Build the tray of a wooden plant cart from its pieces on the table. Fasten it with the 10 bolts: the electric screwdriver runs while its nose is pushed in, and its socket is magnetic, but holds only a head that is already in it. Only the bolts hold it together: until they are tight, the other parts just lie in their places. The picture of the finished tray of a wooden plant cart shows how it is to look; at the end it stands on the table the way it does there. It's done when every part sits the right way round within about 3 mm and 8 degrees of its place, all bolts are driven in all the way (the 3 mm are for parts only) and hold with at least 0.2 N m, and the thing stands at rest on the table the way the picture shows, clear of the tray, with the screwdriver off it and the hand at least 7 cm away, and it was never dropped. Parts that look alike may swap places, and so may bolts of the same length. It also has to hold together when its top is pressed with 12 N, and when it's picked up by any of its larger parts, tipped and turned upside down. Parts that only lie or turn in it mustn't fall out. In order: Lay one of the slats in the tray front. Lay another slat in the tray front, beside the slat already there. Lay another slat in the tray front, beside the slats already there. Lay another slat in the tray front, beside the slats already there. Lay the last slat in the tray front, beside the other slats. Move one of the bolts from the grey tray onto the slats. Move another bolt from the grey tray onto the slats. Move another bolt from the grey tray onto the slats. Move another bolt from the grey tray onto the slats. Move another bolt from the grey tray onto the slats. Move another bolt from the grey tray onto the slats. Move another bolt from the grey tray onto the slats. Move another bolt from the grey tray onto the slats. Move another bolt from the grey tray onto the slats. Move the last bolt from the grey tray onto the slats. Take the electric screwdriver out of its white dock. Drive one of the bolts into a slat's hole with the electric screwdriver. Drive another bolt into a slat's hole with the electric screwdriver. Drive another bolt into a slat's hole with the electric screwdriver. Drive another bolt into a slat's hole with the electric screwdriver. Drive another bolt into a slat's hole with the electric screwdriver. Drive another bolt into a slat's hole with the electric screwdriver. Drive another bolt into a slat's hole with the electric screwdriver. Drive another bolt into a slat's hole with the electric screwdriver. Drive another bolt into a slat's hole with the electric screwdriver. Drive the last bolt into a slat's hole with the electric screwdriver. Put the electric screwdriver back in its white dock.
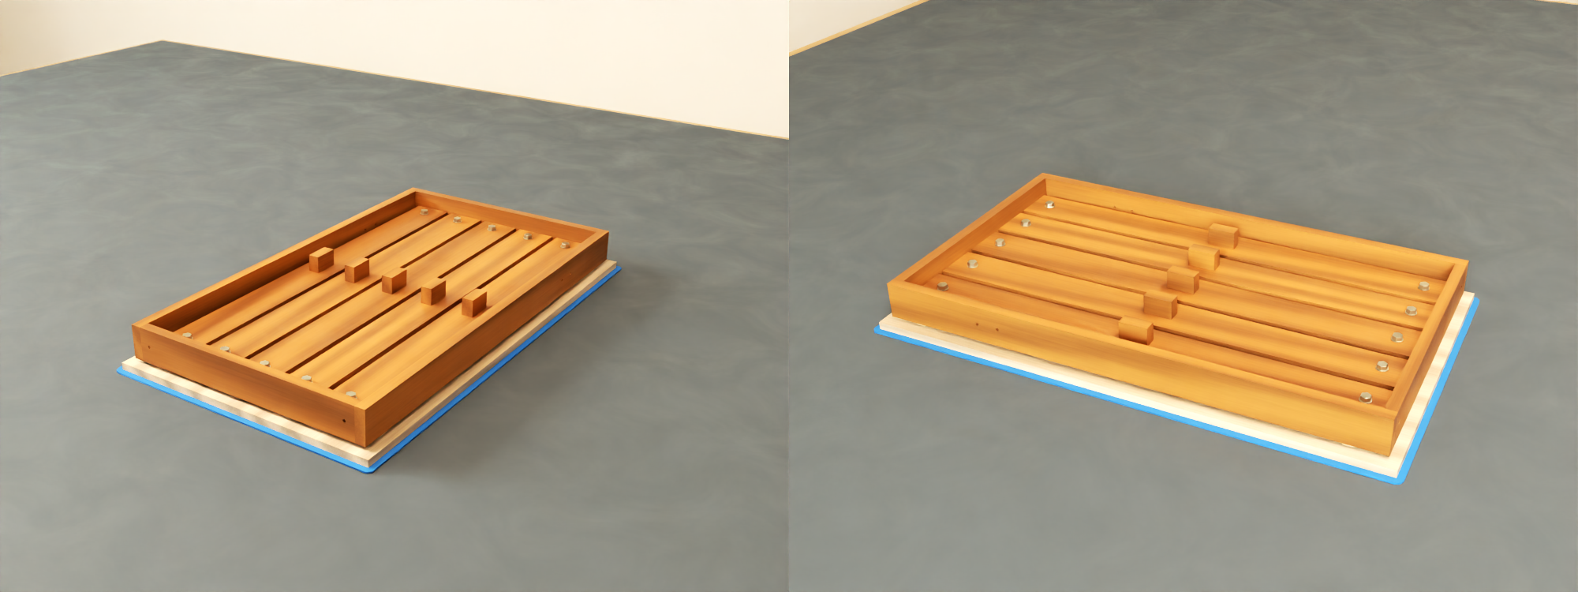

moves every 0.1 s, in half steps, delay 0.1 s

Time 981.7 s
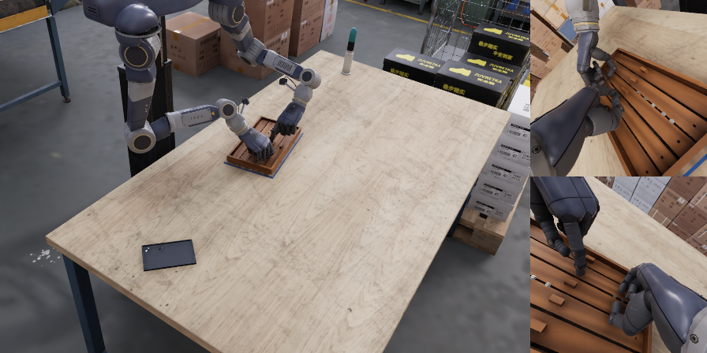C538 R513775624511598516592496461007t518531607i518563607m507543575r490540566l479539560e411736592 L535770653499600500561500579000t533422594i529390621m506459564r490462558l478462555e499719724

hold
hold
hold
hold
hold
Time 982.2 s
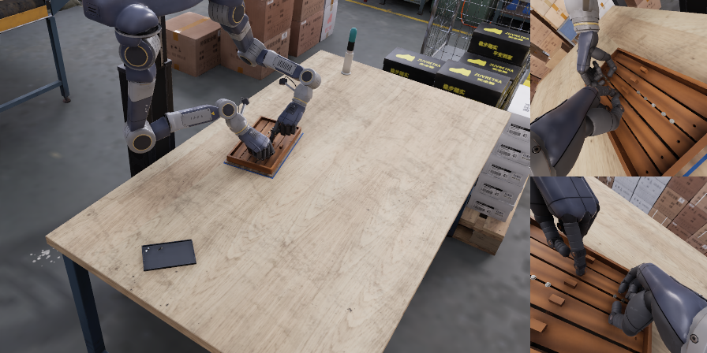C538 R513775624511598516592496461007t518531607i518563607m507543575r490540566l479539560e411736592 L535770653499600500561500579000t533422594i529390621m506459564r490462558l478462555e499719724

hold
hold
hold
hold
hold
hold
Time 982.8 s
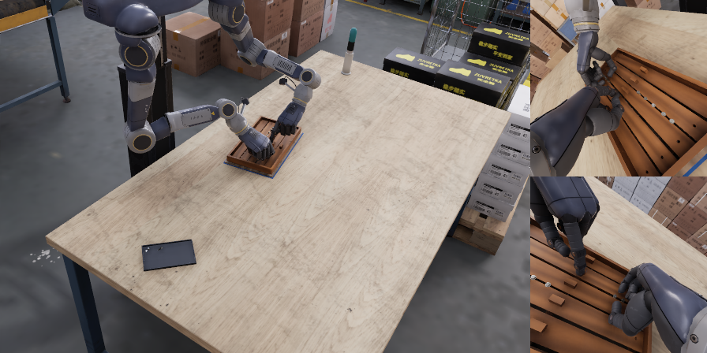C538 R513775624511598516592496461007t518531607i518563607m507543575r490540566l479539560e411736592 L535770653499600500561500579000t533422594i529390621m506459564r490462558l478462555e499719724

hold
hold
hold
hold
hold
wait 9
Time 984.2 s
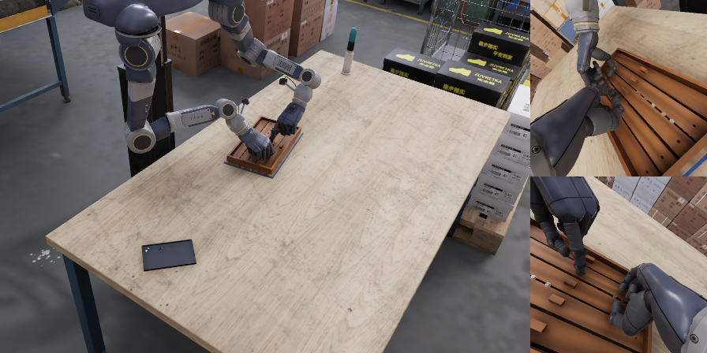C538 R513775624511598516592496461007t518531607i518563607m507543575r490540566l479539560e411736592 L535770653499600500561500579000t533422594i529390621m506459564r490462558l478462555e499719724

hold
hold
hold
hold
hold
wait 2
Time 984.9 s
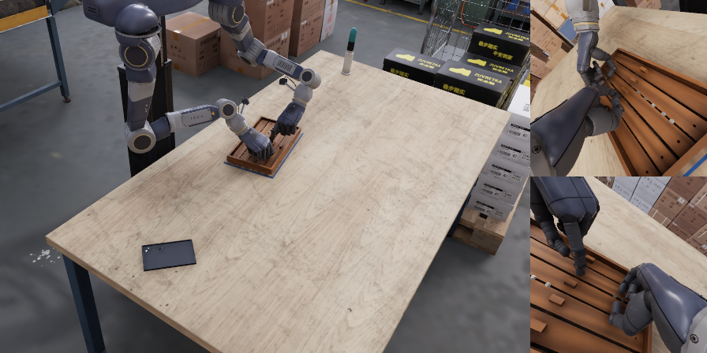C538 R513775624511598516592496461007t518531607i518563607m507543575r490540566l479539560e411736592 L535770653499600500561500579000t533422594i529390621m506459564r490462558l478462555e499719724

hold
hold
hold
hold
hold
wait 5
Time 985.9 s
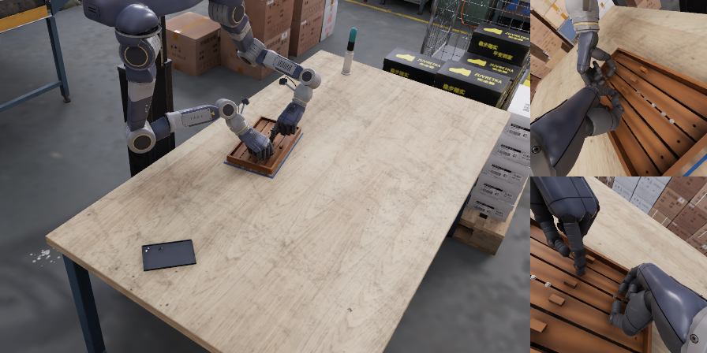C538 R513775624511598516592496461007t518531607i518563607m507543575r490540566l479539560e411736592 L535770653499600500561500579000t533422594i529390621m506459564r490462558l478462555e499719724

hold
hold
hold
hold
hold
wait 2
